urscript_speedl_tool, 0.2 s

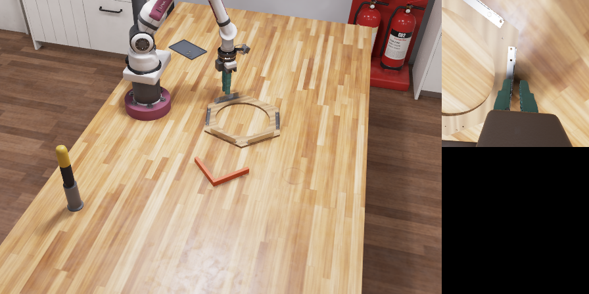R 42 1056 1518, 0 100 0, -45 0 89, 12. Camera 1107, 1 66 75, 100 -2 0

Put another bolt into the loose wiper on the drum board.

speedl(in_tool([-0.003, 0.076, -0.020, 0.00, 0.04, -0.66]), a=5)
rq_move(217)
